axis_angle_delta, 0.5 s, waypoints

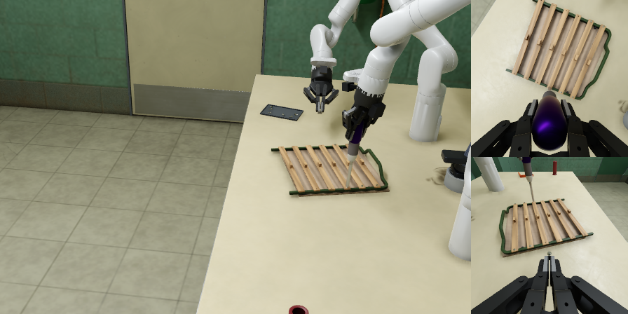R 438 -270 114, 0 83 -56, 100 0 0, 2. L 352 102 207, 13 -16 -98, -80 -60 -1, 36. Camera 543 1535 884, 9 -87 -48, -99 -12 3

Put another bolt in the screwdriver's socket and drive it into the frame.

right position: 0.0 0.0 0.0; rotation: 0.08 0.92 -0.39 0.1; gripper: 0.0
left position: 0.2 0.0 0.0; rotation: -0.27 0.96 -0.13 0.3; gripper: 0.0
